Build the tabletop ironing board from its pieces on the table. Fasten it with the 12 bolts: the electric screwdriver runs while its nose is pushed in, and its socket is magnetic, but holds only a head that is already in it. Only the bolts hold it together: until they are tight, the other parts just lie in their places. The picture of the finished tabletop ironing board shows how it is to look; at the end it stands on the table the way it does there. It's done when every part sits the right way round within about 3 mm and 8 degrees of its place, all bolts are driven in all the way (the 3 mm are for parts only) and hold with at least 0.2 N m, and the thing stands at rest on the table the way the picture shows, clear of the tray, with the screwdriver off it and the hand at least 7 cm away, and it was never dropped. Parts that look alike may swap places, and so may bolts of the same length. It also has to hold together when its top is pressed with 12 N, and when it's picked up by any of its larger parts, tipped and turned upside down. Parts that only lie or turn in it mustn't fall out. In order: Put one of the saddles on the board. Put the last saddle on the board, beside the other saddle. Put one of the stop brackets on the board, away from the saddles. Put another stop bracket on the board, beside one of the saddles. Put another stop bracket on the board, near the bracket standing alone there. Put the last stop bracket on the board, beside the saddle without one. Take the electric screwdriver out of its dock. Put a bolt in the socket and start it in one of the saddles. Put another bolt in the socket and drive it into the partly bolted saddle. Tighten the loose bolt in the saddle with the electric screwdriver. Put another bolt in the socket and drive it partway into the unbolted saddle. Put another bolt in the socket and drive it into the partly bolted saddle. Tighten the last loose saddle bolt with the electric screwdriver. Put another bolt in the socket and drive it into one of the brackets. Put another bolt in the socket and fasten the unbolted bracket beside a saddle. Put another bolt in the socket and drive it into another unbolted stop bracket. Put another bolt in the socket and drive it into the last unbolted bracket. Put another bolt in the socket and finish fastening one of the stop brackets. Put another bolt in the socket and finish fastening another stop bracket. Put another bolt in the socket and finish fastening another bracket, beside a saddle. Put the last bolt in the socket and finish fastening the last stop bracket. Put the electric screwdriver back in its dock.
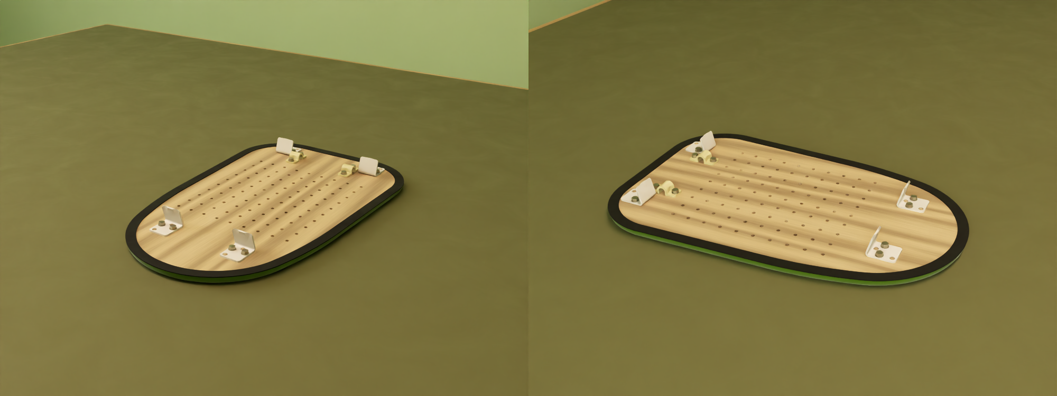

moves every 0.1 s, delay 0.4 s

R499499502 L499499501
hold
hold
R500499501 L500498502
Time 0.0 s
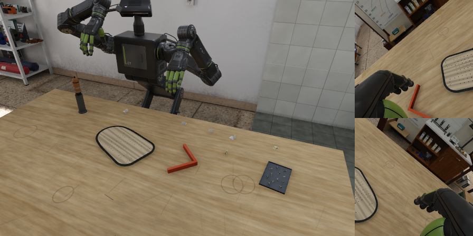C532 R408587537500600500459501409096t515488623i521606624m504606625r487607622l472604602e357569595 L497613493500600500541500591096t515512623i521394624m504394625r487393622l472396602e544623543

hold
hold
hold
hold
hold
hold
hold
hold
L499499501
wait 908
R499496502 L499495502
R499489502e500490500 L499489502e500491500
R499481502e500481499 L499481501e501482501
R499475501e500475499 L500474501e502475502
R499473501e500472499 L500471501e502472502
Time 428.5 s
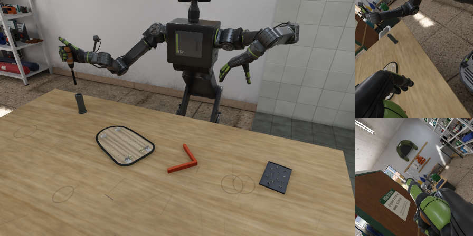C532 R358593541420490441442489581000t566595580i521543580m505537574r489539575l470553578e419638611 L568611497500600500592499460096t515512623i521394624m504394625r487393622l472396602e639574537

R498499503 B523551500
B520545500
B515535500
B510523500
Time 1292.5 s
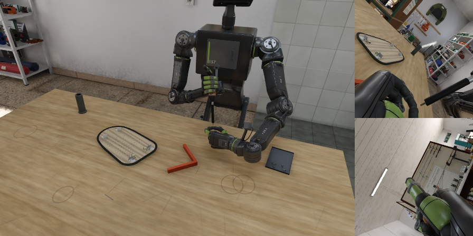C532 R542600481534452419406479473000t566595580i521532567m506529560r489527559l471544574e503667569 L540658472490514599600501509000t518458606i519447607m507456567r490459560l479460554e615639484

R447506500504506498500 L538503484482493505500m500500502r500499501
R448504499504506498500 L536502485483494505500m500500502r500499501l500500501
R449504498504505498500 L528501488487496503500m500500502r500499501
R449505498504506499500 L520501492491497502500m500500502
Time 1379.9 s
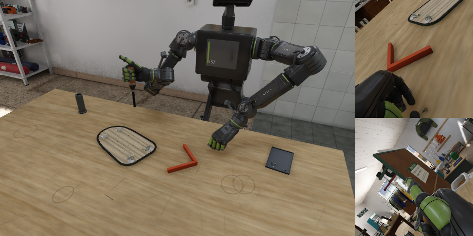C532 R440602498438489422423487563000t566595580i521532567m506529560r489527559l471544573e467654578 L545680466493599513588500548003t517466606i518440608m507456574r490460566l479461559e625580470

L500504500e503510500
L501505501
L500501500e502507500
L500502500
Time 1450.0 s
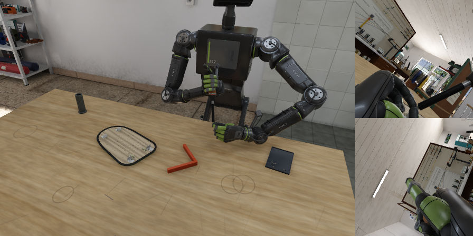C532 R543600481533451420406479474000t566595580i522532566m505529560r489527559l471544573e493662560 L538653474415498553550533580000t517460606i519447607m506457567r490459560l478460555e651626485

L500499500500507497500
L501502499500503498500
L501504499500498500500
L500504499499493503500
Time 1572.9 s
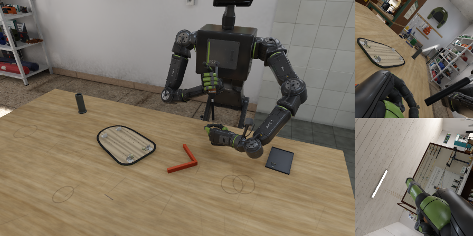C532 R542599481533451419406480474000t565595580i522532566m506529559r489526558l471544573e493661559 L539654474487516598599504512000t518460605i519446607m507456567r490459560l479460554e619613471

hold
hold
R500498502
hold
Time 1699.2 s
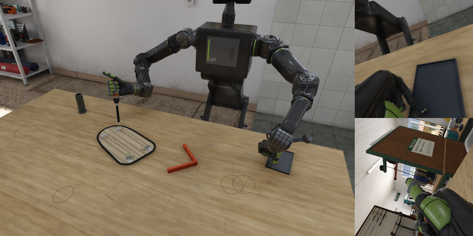C532 R420620512466458416407506535000t565595580i522532566m506529560r489526558l471544573e451630614 L599678441515599500497500400003t518466607i518439608m506456574r490459566l479461559e629606471

hold
L499498500
hold
L501499501
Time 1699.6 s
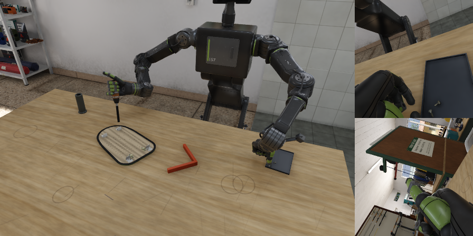C532 R420621512466458416407506535000t565595580i522532566m506529560r489526558l471544573e451630614 L591677441515599500497500400003t518466607i518439608m506456574r490459566l479461559e623606470

hold
hold
hold
hold
hold
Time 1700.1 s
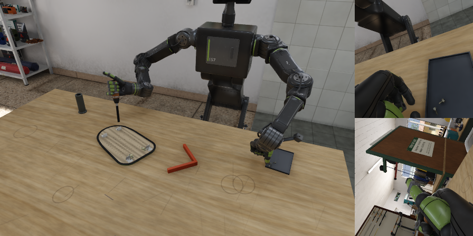C532 R420620512466458416407506535000t565595580i522532566m506529560r489526558l471544573e451630614 L590676441515599500497500400003t518466607i518439608m506456574r490459566l479461559e622606470

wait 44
L504500501
L512502501
L520503501
L521503501
L518503501
hold
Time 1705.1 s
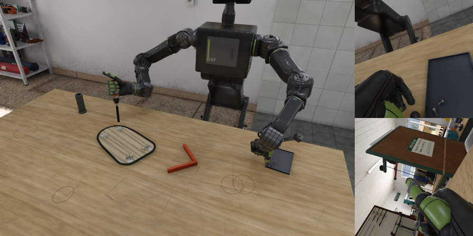C532 R420621512466458416407506535000t565595580i522532566m506529560r489526558l471544573e451630614 L593677441515599500497500400003t518466607i518439608m506456574r490459566l479461559e624606471

L503500501
hold
hold
hold
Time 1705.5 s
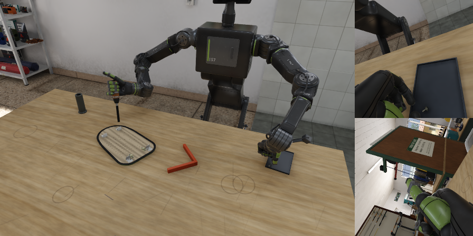C532 R420620512466458416407506535000t565595580i522532566m506529560r489526558l471544573e451630614 L599678441515599500497500400003t518466607i518439608m506456574r490459566l479461559e629606471

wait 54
L495498501
L487496500
L482495500
L482495501
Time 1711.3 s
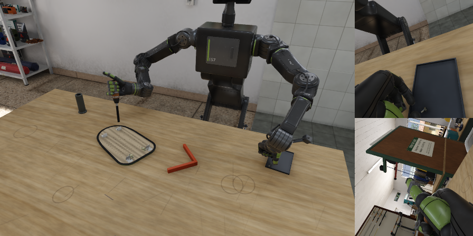C532 R420620512466458416407506535000t565595580i522532566m506529560r489526558l471544573e451630614 L599678441515599500497500400003t518466607i518439608m506456574r490459566l479461559e629606471

L486496501
hold
hold
hold
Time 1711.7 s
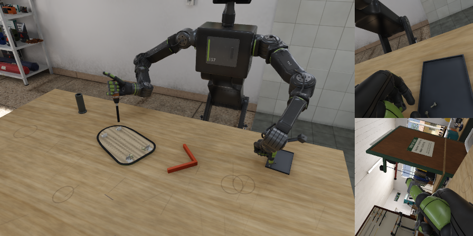C532 R420620512466458416407506535000t565595580i522532566m506529560r489526558l471544573e451630614 L592677441515599500497500400003t518466607i518439608m506456574r490459566l479461559e624606471

hold
hold
hold
hold
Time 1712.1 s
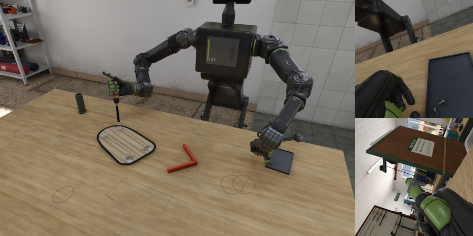C532 R420620512466458416407506535000t565595580i522532566m506529560r489526558l471544573e451630614 L591677441515599500497500400003t518466607i518439608m506456574r490459566l479461559e623606470

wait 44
L505500501
L513502501
L519504501
L521505501
L517503501
L509501501
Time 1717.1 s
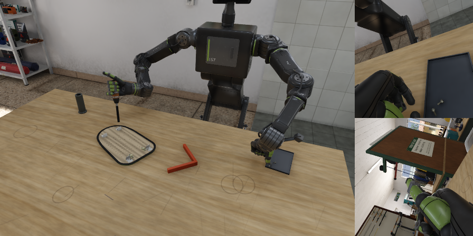C532 R420621512466458416407506535000t565595580i522532566m506529560r489526558l471544573e451630614 L593677441515599500497500400003t518466607i518439608m506456574r490459566l479461559e624606471

hold
hold
hold
hold
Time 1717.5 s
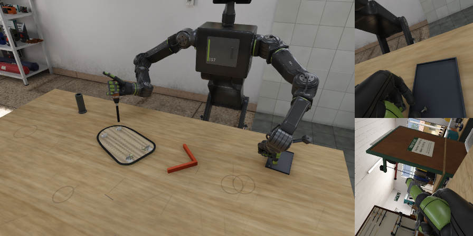C532 R420620512466458416407506535000t565595580i522532566m506529560r489526558l471544573e451630614 L599679441515599500497500400003t518466607i518439608m506456574r490459566l479461559e629607471

hold
hold
hold
L501499501
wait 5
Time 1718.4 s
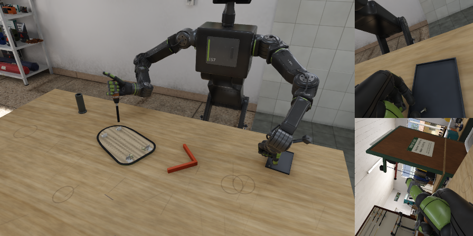C532 R420620512466458416407506535000t565595580i522532566m506529560r489526558l471544573e451630614 L599679441515599500497500400003t518466607i518439608m506456574r490459566l479461559e629607471

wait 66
L501497500499504500500
L502495500497511501500
L504492501494520501500
L506489501491529502500
L506488499490535502500
L507490499490538502500
L506493498492540501500e517485503
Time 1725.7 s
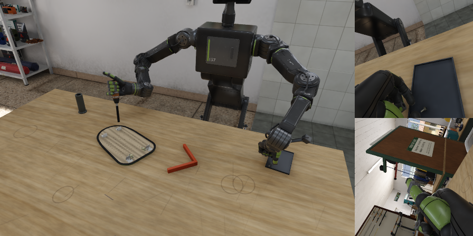C532 R420620512466458416407506535000t565595580i522532566m506529560r489526558l471544573e451630614 L600678441514599495486497401003t518466607i518439608m506456574r490459566l479461559e631604471

Re501502499 L505495498494540500500
L504497499495540499500
L504497498496540498500
L504500500498540497500
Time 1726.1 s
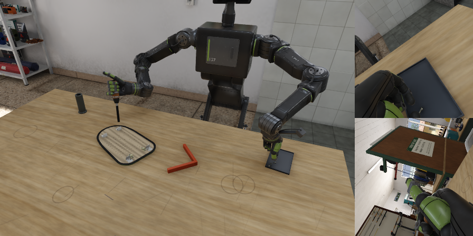C532 R420620512466458416407506535000t565595580i522532566m506529560r489526558l471544573e450631614 L602673439502597476438483423003t518466607i518439608m506456574r490459566l479461559e640598473

L502499500498540496500
L502499501499540495500
L501499501500540495500
L500498502500540494500
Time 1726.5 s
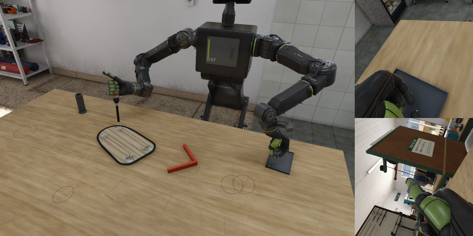C532 R420621512466458416407506535000t565595580i522532566m506529560r489526558l471544573e451631614 L603673438488595473405481474003t518466607i518439608m506456574r490459566l479461559e646593475

L500498503499540494500
L499498503499540494500
L499497504499540493500
L499499504499538493500
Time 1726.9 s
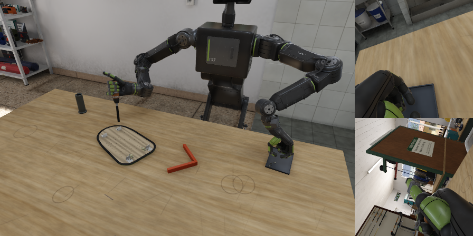C532 R420620512466458416407506535000t565595580i522532566m506529560r489526558l471544573e451631614 L603673439481596482406488533003t518466607i518439608m506456574r490459566l479461559e654591478

L499504504499536493500
L499510502499526495500
L500516501499511498500
L500515501e499510499
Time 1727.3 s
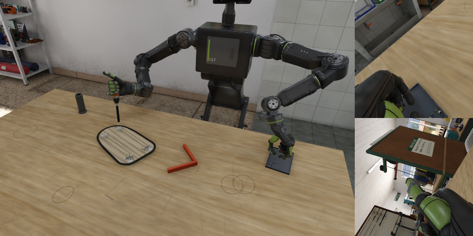C532 R420620512466458416407506535000t565595580i522532566m506529560r489526558l471544573e451631614 L602672440483598492440497580003t518466607i518439608m506456574r490459566l479461559e662590484

Re500500499 L500507501
hold
hold
hold
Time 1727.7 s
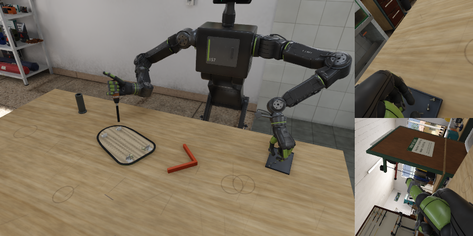C532 R420620512466458416407506535000t565595580i522532566m506529560r489526558l471544573e451631614 L602677441487599495467500594003t518466607i518439608m506456574r490459566l479461559e664592485

hold
hold
hold
hold
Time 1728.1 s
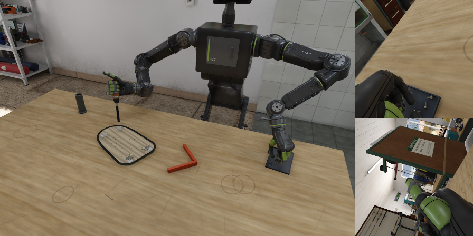C532 R420620512466458416407506535000t565595580i522532566m506529560r489526558l471544573e451631614 L601678441487599495466500594003t518466607i518439608m506456574r490459566l479461559e664592485

hold
hold
L501499500500501500500
hold
hold
L500499501
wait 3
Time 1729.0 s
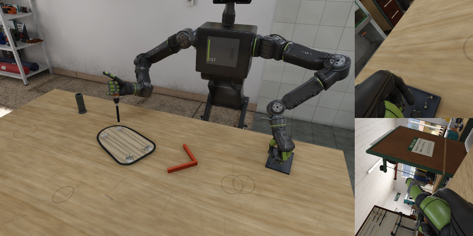C532 R420620512466458416407506535000t565595580i522532566m506529560r489526558l471544573e451631614 L601678441487599495467500595003t518466607i518439608m506456574r490459566l479461559e664592485

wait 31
L501499501
L507498503
L515496507
L519495509
L519495508
L513497505
hold
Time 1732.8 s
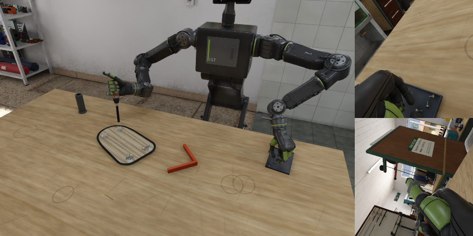C532 R420620512466458416407506535000t565595580i522532566m506529560r489526558l471544573e451631614 L604678442487599495467500594003t518466607i518439608m506456574r490459566l479461559e667592487

L501499501
hold
hold
hold
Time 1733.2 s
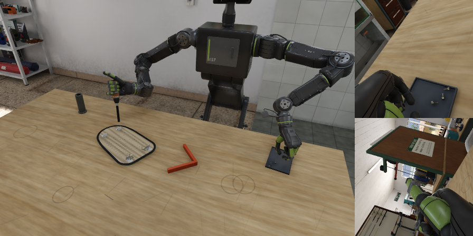C532 R420620512466458416407506535000t565595580i522532566m506529560r489526558l471544573e451631614 L610677444487599495467500595003t518466607i518439608m506456574r490459566l479461559e672592492

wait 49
L501499500500497501500
L501498500501491501500
L501497499503483502500
L501495497505474503500
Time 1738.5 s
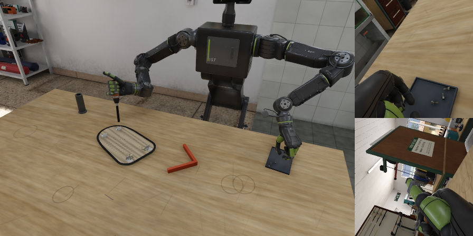C532 R420620512466458416407506535000t565595580i522532566m506529560r489526558l471544573e451631614 L610677444487599495467500595003t518466607i518439608m506456574r490459566l479461559e672592492

L500493497506467503500
L500493498506463503500
L500494498506461503500
L500495498505460503500
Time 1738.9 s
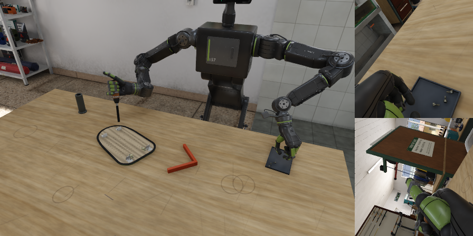C532 R420620512466458416407506535000t565595580i522532566m506529560r489526558l471544573e451631614 L610676444485599495450497587003t518466607i518439608m506456574r490459566l479461559e668592488

L499496499504459502500e477500484
L498497500503460501500
L497498499502460500500
L497500499501460499500
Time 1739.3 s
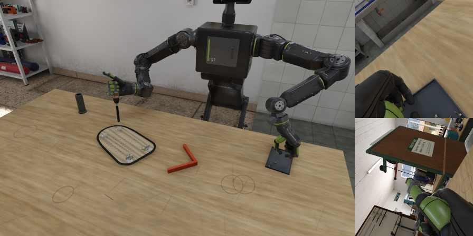C532 R420620512466458416407506535000t565595580i522532566m506529560r489526558l471544573e451631614 L610673442483598495413487547003t518466607i518439608m506456574r490459566l479461559e659592482

L496500499501460498500
L496500500501460497500
L495499500501460497500
L493498500502460497500
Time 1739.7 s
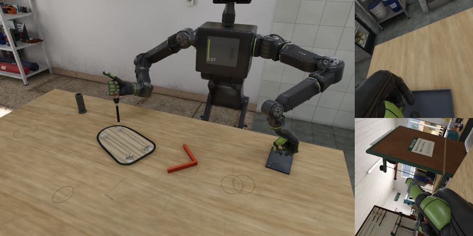C532 R420620512466458416407506535000t565595580i522532566m506529560r489526558l471544573e451631614 L609673441487598489402485488003t518466607i518439608m506456574r490459566l479461559e650594476

L492497499503460496500
L491496499503460496500
L491498499503461496500e481505495
L491502499504463496500
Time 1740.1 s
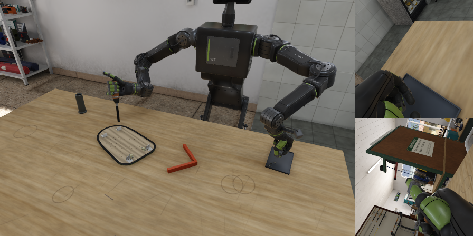C532 R420620512466458416407506535000t565595580i522532566m506529560r489526558l471544573e451631614 L607673441499599486426490434003t518466607i518439608m506456574r490459566l479461559e641598473

L492507499504469497500
L496516501502483498500
L500517501
L501510501
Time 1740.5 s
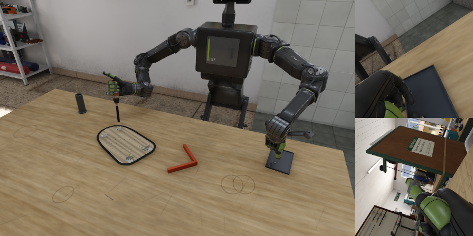C532 R420620512466458416407506535000t565595580i522532566m506529560r489526558l471544573e451630614 L603672441512599494475497403003t518466607i518439608m506456574r490459566l479461559e633601471

L502503501500500501500
hold
hold
hold
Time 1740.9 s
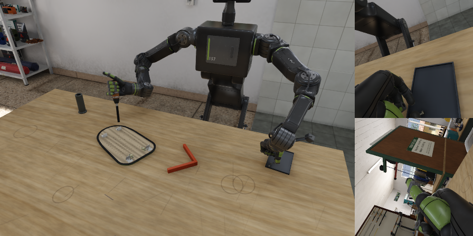C532 R420620512466458416407506535000t565595580i522532566m506529560r489526558l471544573e451630614 L601678441515599500497501400003t518466607i518439608m506456574r490459566l479461559e629605471

hold
hold
hold
hold
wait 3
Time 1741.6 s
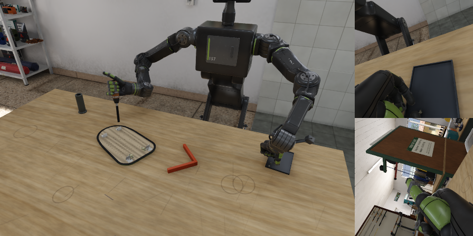C532 R420620512466458416407506535000t565595580i522532566m506529560r489526558l471544573e451630614 L602679441515599500497501400003t518466607i518439608m506456574r490459566l479461559e630605471

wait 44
L500499501
L494497501
L485496501
L480495500
L480495501
L487496501
hold
hold
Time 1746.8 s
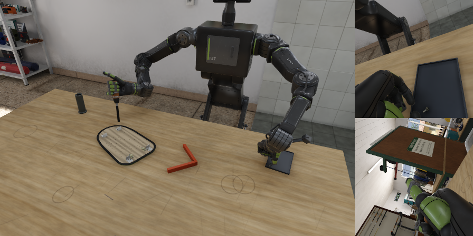C532 R420620512466458416407506535000t565595580i522532566m506529560r489526558l471544573e451630614 L596678441514599500497501400003t518466607i518439608m506456574r490459566l479461559e626605471

hold
hold
hold
hold
